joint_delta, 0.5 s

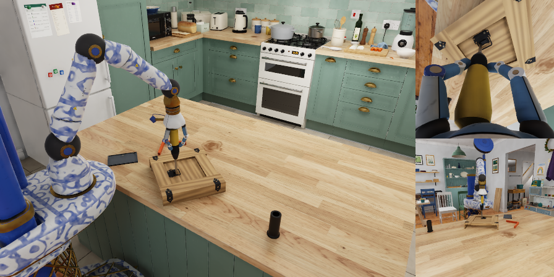R joints 15 21 -5 110 2 47 -20, 464 -151 199, 3 -3 -100, 100 -2 3, 27, tips 0 -36 146, 13 5 145, -13 6 146. Torso joints 533. Base. Camera -382 -933 868, 70 51 -49, 59 -81 0

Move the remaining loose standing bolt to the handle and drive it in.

R500503500503500496500485t500538482i480477481m525474475 B500500500
